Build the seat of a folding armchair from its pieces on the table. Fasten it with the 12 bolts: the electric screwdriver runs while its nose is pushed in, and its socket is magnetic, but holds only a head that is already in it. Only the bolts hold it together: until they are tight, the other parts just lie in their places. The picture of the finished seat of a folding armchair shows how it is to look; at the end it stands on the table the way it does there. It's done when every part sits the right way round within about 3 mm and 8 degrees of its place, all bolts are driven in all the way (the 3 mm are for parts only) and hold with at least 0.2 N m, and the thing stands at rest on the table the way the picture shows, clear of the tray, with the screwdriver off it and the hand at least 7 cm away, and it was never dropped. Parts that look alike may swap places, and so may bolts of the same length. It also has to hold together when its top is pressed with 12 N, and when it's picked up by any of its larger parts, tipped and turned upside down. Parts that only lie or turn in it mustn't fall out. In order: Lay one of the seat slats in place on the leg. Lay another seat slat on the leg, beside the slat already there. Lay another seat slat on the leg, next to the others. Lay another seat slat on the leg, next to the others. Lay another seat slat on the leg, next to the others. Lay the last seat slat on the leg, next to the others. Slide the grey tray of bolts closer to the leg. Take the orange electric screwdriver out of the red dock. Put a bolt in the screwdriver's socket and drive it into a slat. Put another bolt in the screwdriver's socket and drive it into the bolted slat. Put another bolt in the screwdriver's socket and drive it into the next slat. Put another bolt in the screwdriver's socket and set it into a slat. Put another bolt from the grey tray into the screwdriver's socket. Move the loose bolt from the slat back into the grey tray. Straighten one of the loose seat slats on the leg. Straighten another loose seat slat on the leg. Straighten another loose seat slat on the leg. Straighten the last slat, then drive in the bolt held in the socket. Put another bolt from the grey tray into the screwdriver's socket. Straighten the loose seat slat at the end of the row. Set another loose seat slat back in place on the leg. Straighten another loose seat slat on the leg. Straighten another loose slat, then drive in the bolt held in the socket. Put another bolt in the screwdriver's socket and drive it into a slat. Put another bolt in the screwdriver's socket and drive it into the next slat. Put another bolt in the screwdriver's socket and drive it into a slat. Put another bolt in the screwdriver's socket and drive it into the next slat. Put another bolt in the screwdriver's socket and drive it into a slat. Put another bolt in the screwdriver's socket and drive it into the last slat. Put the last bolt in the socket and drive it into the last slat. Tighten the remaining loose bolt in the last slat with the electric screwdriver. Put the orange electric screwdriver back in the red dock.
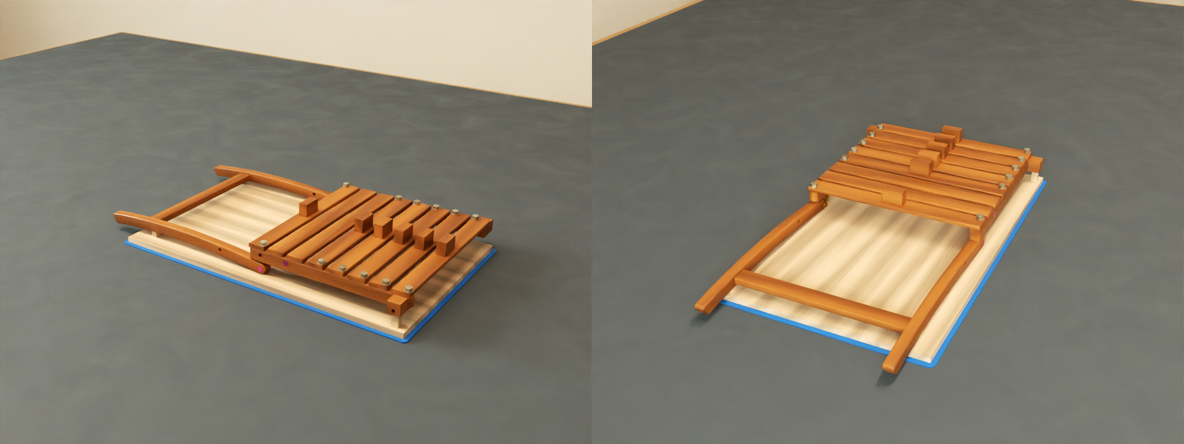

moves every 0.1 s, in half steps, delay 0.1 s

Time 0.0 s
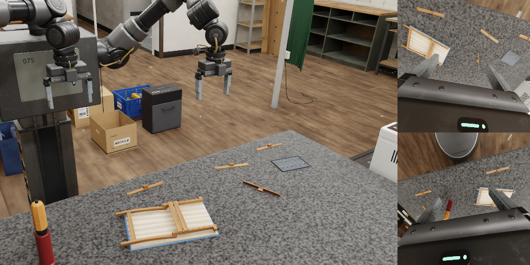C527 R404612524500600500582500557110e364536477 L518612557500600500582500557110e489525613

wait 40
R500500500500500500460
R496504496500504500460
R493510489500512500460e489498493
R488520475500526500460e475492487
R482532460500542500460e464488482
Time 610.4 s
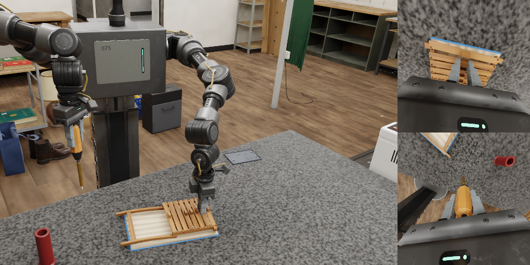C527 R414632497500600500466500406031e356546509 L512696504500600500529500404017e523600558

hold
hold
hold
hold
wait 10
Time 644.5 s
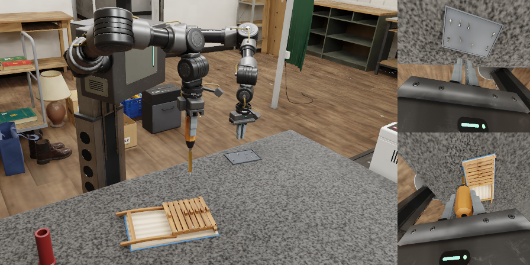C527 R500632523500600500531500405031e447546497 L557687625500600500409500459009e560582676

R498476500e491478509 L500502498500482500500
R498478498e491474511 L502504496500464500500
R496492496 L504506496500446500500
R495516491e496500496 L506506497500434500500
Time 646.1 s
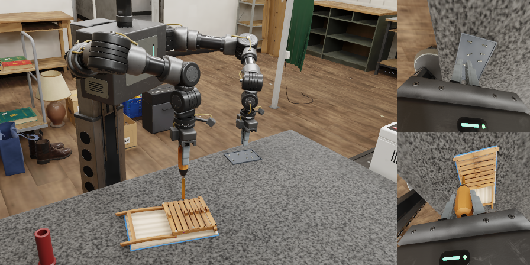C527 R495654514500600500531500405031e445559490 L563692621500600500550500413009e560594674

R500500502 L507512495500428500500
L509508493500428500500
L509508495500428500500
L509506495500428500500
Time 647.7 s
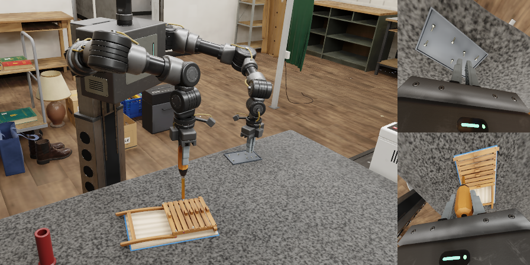C527 R495654514500600500531500405031e445559490 L569698616499600500565500576009e558607671

hold
hold
hold
hold
hold
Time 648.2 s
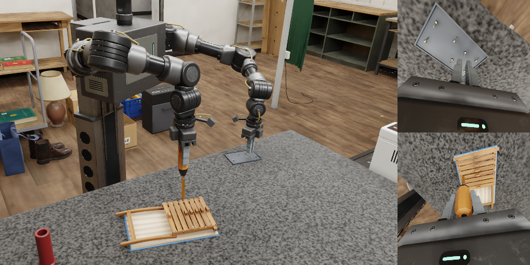C527 R495654514500600500531500405031e445559490 L569698616499600500562500578009e558607671

hold
hold
hold
hold
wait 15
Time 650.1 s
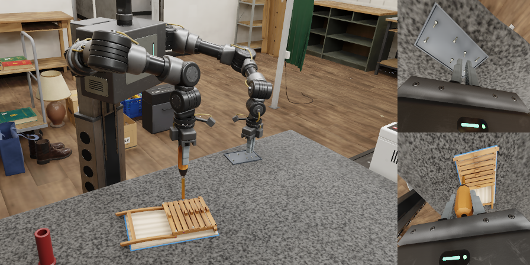C527 R495654514500600500531500405031e445559490 L569698616499600500562500578009e558607671

hold
hold
hold
hold
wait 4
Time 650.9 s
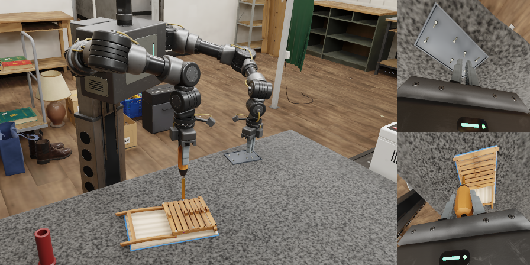C527 R495654514500600500531500405031e445559490 L569698616499600500562500578009e558607671

hold
hold
hold
hold
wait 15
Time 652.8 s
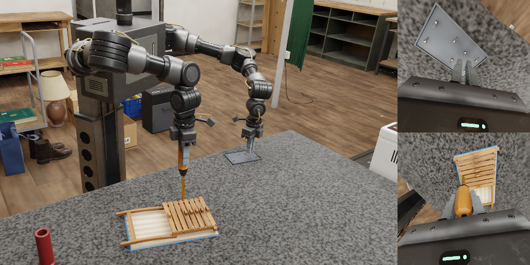C527 R495654514500600500531500405031e445559490 L569698616499600500562500578009e558607671

hold
hold
hold
hold
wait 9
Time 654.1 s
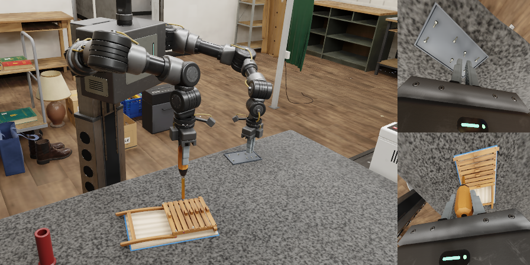C527 R495654514500600500531500405031e445559490 L569698616499600500562500578009e558607671

hold
hold
hold
hold
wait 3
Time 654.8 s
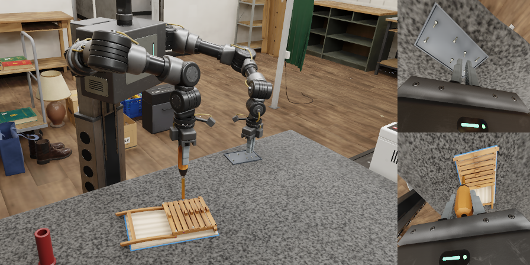C527 R495654514500600500531500405031e445559490 L569698616499600500562500578009e558607671

hold
hold
hold
hold
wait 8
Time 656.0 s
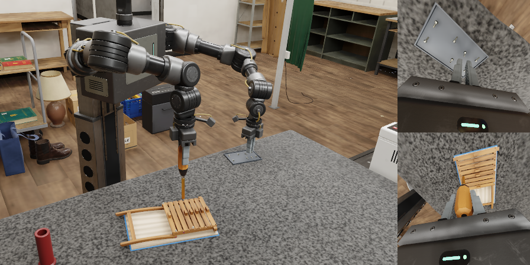C527 R495654514500600500531500405031e445559490 L569698616499600500562500578009e558607671

hold
hold
hold
hold
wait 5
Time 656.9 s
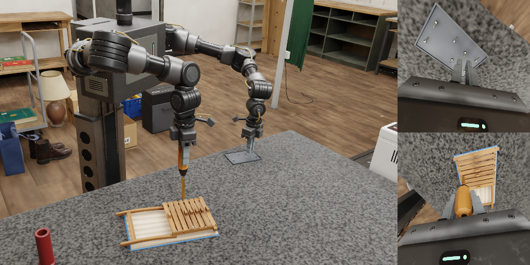C527 R495654514500600500531500405031e445559490 L569698616499600500562500578009e558607671

hold
hold
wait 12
R498498500500500504500
R498498500497500506500
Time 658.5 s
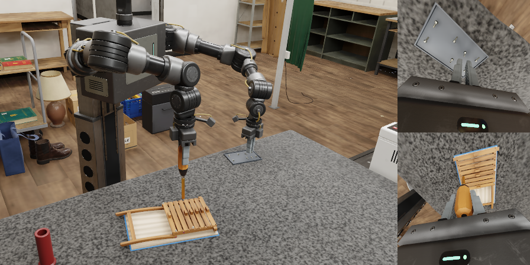C527 R495654514500600500531500405031e446559490 L569698616499600500562500578009e558607671

hold
hold
hold
hold
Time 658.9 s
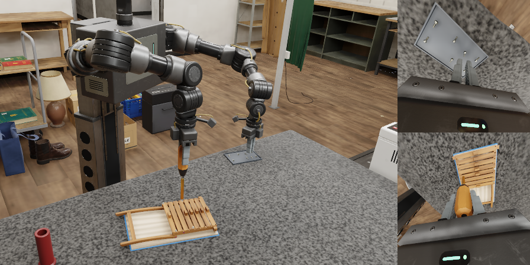C527 R495654514498600499531499405031e447559491 L569698616499600500562500578009e558607671

hold
hold
hold
hold
hold
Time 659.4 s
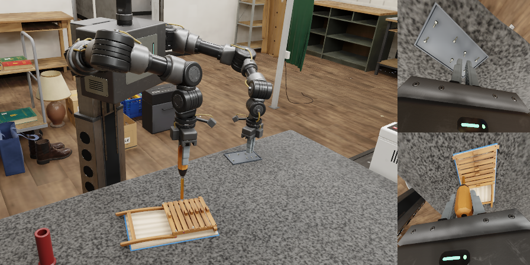C527 R495654514498600499531499405031e447559491 L569698616499600500562500578009e558607671

hold
hold
hold
hold
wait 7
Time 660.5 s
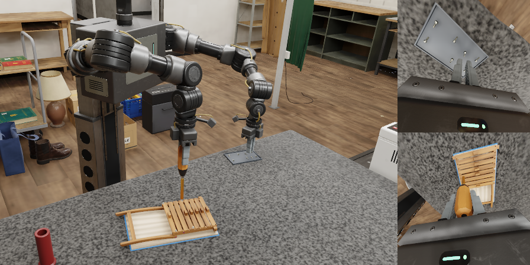C527 R495654514498600499531499405031e447559491 L569698616499600500562500578009e558607671

hold
hold
hold
hold
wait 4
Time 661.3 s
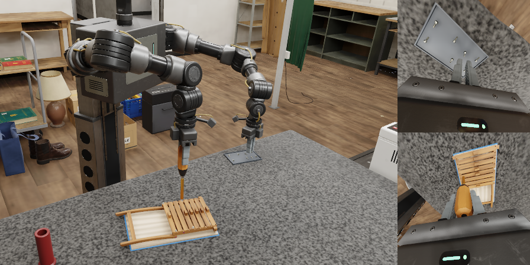C527 R495654514498600499531499405031e447559491 L569698616499600500562500578009e558607671

hold
hold
hold
hold
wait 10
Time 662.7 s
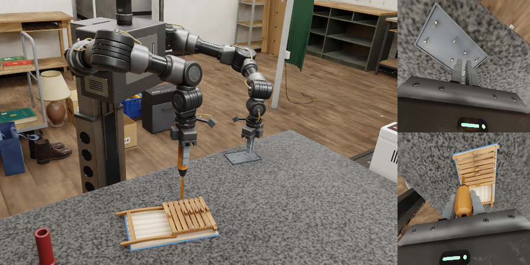C527 R495654514498600499531499405031e447559491 L569698616499600500562500578009e558607671

hold
hold
hold
hold
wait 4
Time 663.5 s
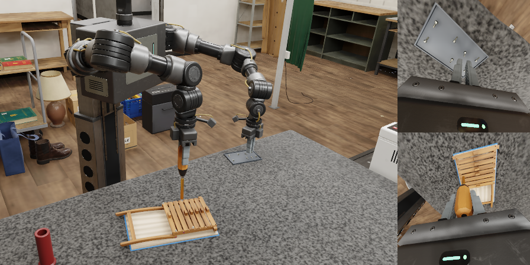C527 R495654514498600499531499405031e447559491 L569698616499600500562500578009e558607671

hold
hold
hold
hold
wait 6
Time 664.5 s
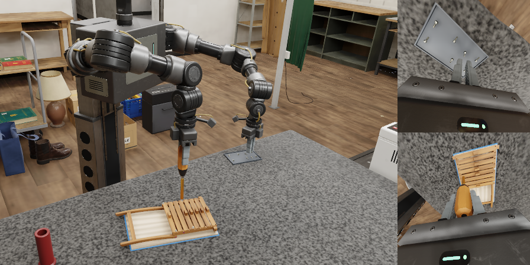C527 R495654514498600499531499405031e447559491 L569698616499600500562500578009e558607671

hold
hold
hold
hold
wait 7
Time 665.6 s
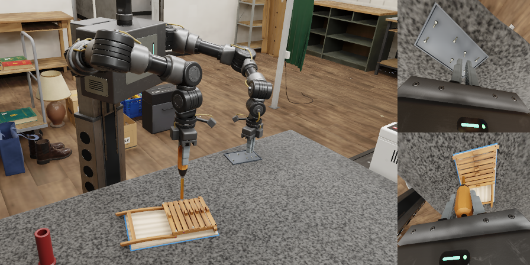C527 R495654514498600499531499405031e447559491 L569698616499600500562500578009e558607671

hold
hold
hold
hold
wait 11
